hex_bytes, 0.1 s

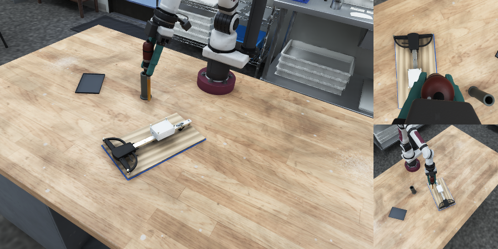R -86 437 756, -31 94 -16, -48 -1 88, 32. Camera 1448, 5 66 75, 100 -8 0

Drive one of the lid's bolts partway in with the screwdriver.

8287468708497FC73FB86
